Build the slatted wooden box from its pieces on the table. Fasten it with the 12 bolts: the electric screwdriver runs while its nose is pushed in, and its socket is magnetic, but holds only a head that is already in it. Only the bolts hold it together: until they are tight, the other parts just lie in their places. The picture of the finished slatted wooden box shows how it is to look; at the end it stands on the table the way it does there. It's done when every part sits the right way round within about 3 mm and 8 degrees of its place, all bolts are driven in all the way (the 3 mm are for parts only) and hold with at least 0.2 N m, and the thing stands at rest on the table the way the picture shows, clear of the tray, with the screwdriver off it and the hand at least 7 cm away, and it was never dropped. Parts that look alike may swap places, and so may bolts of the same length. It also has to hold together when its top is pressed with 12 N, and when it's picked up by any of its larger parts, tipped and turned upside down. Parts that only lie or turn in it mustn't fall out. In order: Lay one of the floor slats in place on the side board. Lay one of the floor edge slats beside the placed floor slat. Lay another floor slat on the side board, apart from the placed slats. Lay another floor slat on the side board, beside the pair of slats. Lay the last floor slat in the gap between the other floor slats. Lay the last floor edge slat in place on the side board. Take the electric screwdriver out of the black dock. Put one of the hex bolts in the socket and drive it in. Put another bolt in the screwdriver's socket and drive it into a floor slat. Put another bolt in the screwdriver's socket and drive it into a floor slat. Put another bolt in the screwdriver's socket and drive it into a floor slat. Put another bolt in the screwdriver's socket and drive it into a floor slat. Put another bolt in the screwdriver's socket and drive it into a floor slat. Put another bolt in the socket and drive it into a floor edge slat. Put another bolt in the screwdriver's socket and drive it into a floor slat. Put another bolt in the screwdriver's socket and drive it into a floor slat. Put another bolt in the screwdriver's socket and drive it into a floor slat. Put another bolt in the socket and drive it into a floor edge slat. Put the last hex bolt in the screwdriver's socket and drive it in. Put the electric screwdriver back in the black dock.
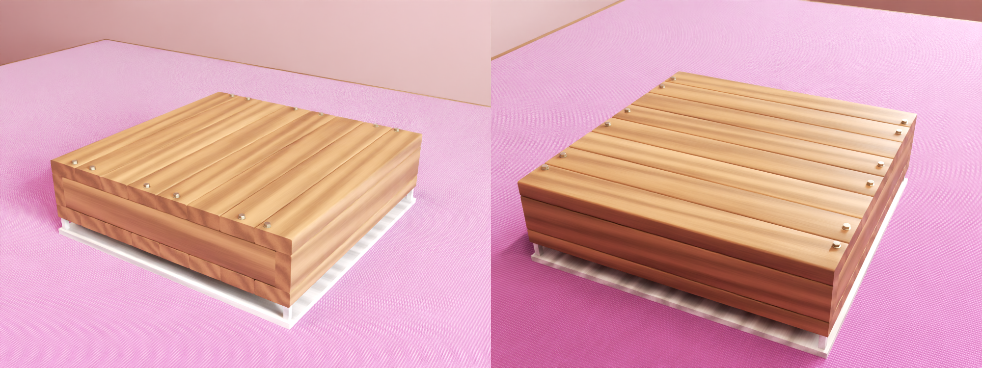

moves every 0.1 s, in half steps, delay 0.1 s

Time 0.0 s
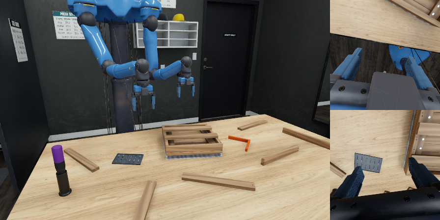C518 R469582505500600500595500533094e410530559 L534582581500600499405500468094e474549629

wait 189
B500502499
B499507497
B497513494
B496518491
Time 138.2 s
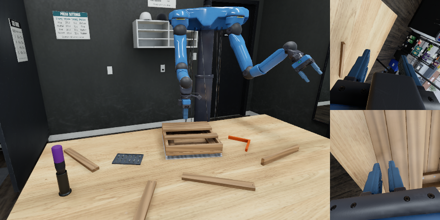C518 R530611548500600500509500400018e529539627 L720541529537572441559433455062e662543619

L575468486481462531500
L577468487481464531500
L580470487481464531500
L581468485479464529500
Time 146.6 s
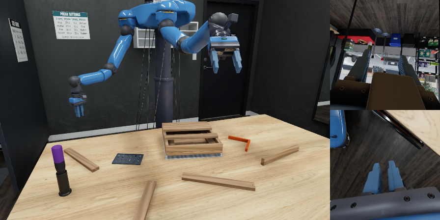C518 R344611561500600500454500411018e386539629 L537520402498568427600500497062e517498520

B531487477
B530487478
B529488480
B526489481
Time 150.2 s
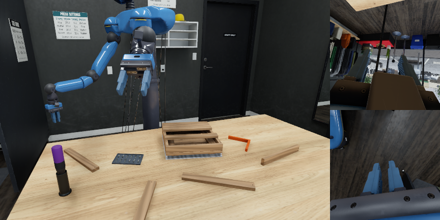C518 R305629569500600499442499419018e356556630 L475538385488568428599500483062e471515504

R500562500e500576500 L500562500e500568497
R500568500e500586500 L500566500e501574496
R500570500e500598500 L500570500e501582493
R498572499e498610499 L501570498e502588491
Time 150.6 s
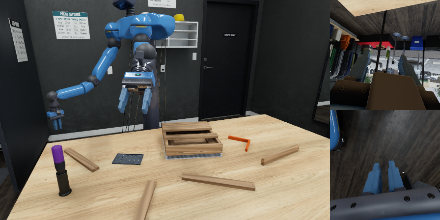C518 R306642569499600499442498419018e356566630 L475551385488567427599500483062e471528505

R497574497e498624499 L500572497e502596488
R497578497e498638499 L500574497e503604487
R495578496e497652497 L500576497e503612484
R497578495e497666497 L501576496e503618480
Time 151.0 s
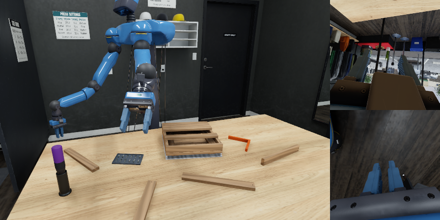C518 R306659570498600497442496419018e356576630 L475568385488567426599499484062e470542507

R495578493e498680496 L501574496e503624477
R493580492e498692496 L501576496e506632474
R492594491e495716493 L502572494e505644468
R493628492e495750493 L503574493e507664462
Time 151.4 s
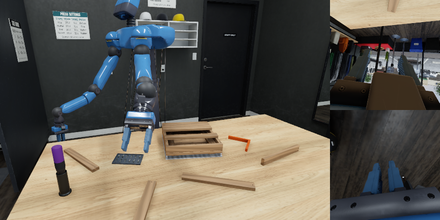C518 R306667570496600495442494419018e356580631 L475587386489565425599498485062e470551510

R492658491e495780493 L503570487e508682455
R492688491e495810493 L501568483e510698449
R492714491e495836493 L501582483e510722446
R492740491e495862493 L503610484e510748446
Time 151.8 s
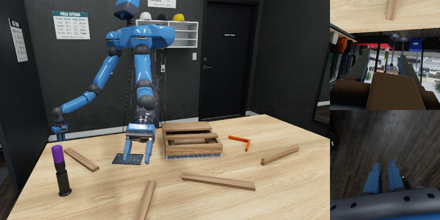C518 R306667570496600495442494419018e356580631 L475592387490564424599498485062e470553511

R492762491e495886493 L503634484e510770446
R492784491e495906493 L503654484e510790446
R492802491e495924493 L502672481e510808446
R492818491e495940493 L501688483e510824446
R492830491e495952493 L501700483e510838446
R492840491e495962493 L501710483e510848446
R492846491e495970493 L501718483e510854446
R492852491e495974493 L501722483e510858446
Re495974493 L501724483e510860446
Re495974493 Le510860446
Re495976493 Le510860446
Re495976493 Le510860446
Re495976493 Le510860446
Re495976493 Le510860446
Re495976493 Le510860446
Re495976493 Le510860446
Re495976493 Le510860446
Re495976493 Le510860446
Re495976493 Le510860446
Re495976493 Le510860446
Re495976493 Le510860446
Re495976493 Le510860446
Re495976493 Le510860446
Re495976493 Le510860446
Re495976493 Le510860446
Re495976493 Le510860446
Re495976493 Le510860446
Re495976493 Le510860446
Re495976493 Le510860446
Re495976493 Le510860446
Re495976493 Le510860446
Re495976493 Le510860446
Re495976493 Le510860446
Re495976493 Le510860446
Re495976493 Le510860446
Re495976493 Le510860446
Re495976493 Le510860446
Re495976493 Le510860446
Re495976493 Le510860446
Re495976493 Le510860446
Re495976493 Le510860446
Re495976493 Le510860446
Re495976493 Le510860446
Re495976493 Le510860446
Re495976493 Le510860446
Re495976493 Le510860446
Re495976493 Le510860446
Re495976493 Le510860446
Re495976493 Le510860446
Re495976493 Le510860446
Re495976493 Le510860446
Re495976493 Le510860446
Re495976493 Le510860446
Re495976493 Le510860446
Re495976493 Le510860446
Re495976493 Le510860446
Re495976493 Le510860446
Re495976493 Le510860446
Re495976493 Le510860446
Re495976493 Le510860446
Re495976493 Le510860446
Re495976493 Le510860446
Re495976493 L501726483e510860446
Re495976493 L502734481e511860448
Re495976493 L505748481e513860446
Re495976493 L508774478516504503500e514858447
Re495976493 L512804476517506504500e515854446
Re495976493 L516840474520506503500e519848444
Re495976493 L518872474e522834441
Re495976493 L523896472523506503500e525808433
Re495976493 L524910473e526790429
Re495976493 L524916473e528786427
Re495976493 Le528786427
Re495976493 Le528786427
Re495976493 Le528786427
Re495976493 Le528786427
R500500500500500500500 L500500500500500500500
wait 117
R500498500 L500498500
hold
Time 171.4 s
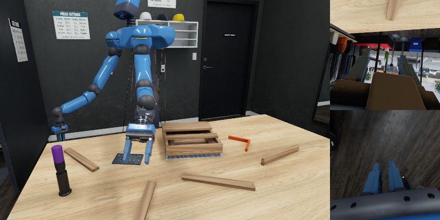C518 R306667570496600495442494419018e356580631 L475592387490564424599498485062e470553511

Re503512505 Le500510500
Re505522507 L500498503
Re507526508
R500496500e505526507 L500496500
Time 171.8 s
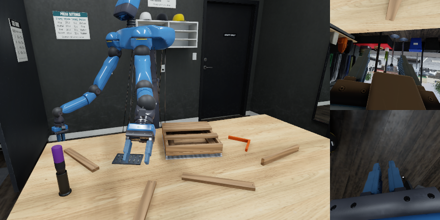C518 R306667570496600495442494419018e357584632 L475592387490564424599498485062e470556511

Re505530507 Le500518497
Re505532507 Le500522497
Re505536507 Le501526498
Re505540507 Le501528496
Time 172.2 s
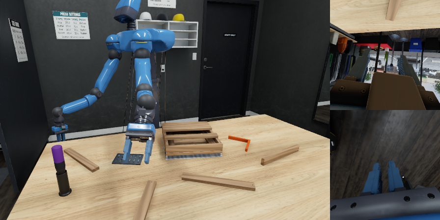C518 R307667570496600495442494419018e358591633 L475592387490564424599498485062e470561511

Re503542505 Le501530496
Re503542505 Le501530496
Re502542504 Le502530494
Re502544501 Le502530494
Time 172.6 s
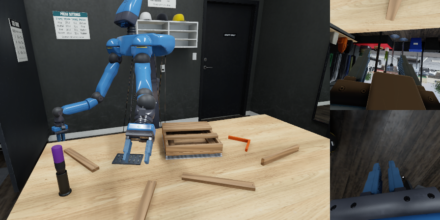C518 R306667570496600495442494419018e359600634 L475591387490564424599498485062e470568510

Re502544501 Le501530493
Re500544500 Le501530493
Re498544499 Le502528491
Re497544497 Le502528491
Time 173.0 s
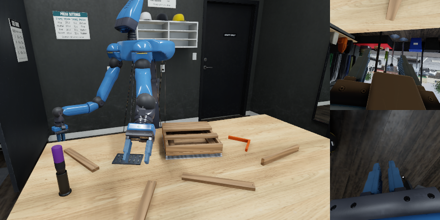C518 R307667570496600495442494419018e360610635 L475591387490564424599498485062e470574508

Re497542497 Le502526491
Re495542496 Le502526491
Re497540495 Le502524491
Re497538495 Le502522491
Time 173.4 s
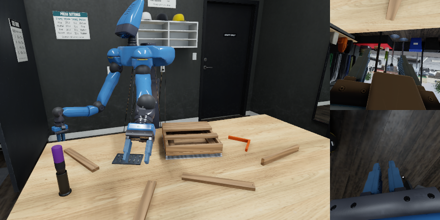C518 R306667570496600495442494419018e359620634 L475592387490564424599498485062e470580506

Re495534493 Le502520491
Re495532493 Le501518493
Re495530493
R500500500e495526493
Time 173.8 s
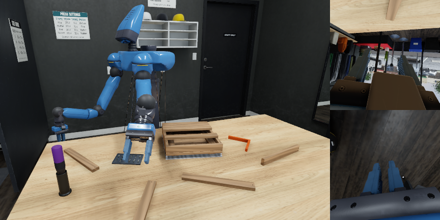C518 R306667570496600495442494419018e358627633 L475591387490564424599498485062e470585505

Re497524495
Re497520495 L500500500
Re495518496
R500502500
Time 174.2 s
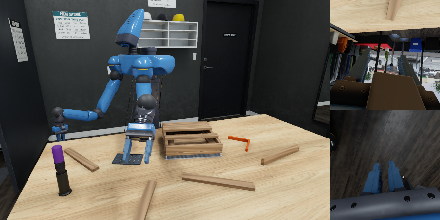C518 R306667570496600495442494419018e357632632 L475591387490564424599498485062e471587504

Re497512497 L502500501
hold
hold
hold
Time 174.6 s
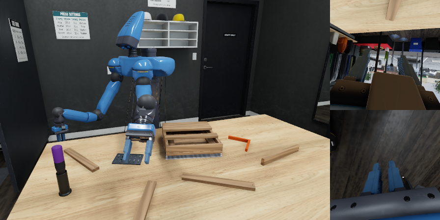C518 R306667570496600495442494419018e357633631 L475591387490564424599498485062e471588503

hold
hold
hold
hold
L500500500
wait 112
L500504500
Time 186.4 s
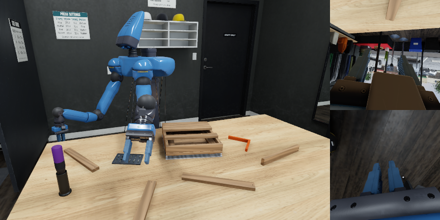C518 R306667570496600495442494419018e357633631 L475592387490564424599498485062e471588503

L503514500
L504530501502500501500
L506546499504500501500
L508562496
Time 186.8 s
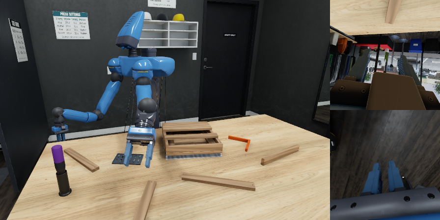C518 R306667570496600495442494419018e357633631 L476598387489565425599499485062e471590504

L509576495504502501500
L511578496504502501500
L511566496503500500500
L508552499503500500500
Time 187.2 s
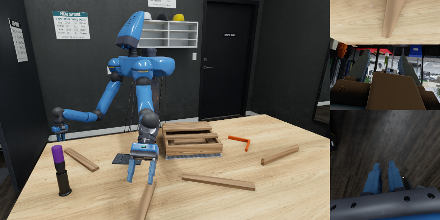C518 R306667570496600495442494419018e357633631 L478614386489567427599499484062e472593505

L506534499
L504518501502500501500
L503506500
hold
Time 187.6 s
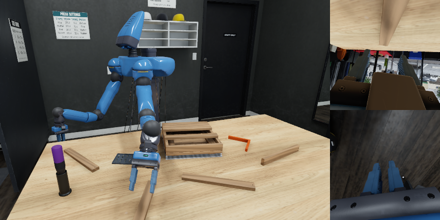C518 R306667570496600495442494419018e357633631 L479620385488568428599500484062e473593505

hold
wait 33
L500506500
L499520502
L499538502
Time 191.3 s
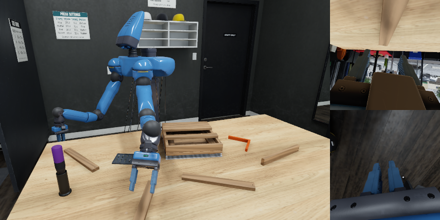C518 R306667570496600495442494419018e357633631 L479621385488568428599500484062e473594506

L497558500
L499562502
L499554502
L500538500
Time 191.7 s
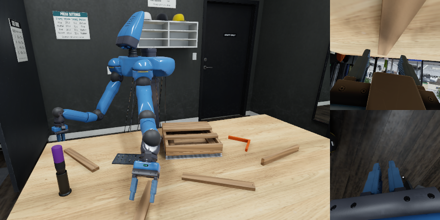C518 R306667570496600495442494419018e357633631 L478634386488568428599500484062e472597507

L501522498
L501510498
L502504501
hold
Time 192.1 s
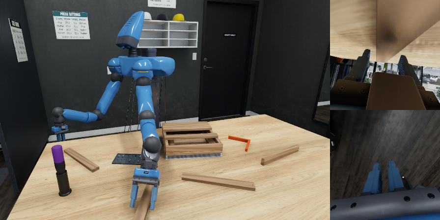C518 R306667570496600495442494419018e357633631 L478638385488568428599500484062e472596507

hold
L500498500500500500460
L500498500500500500460
L500498500500500500460
L500500500
hold
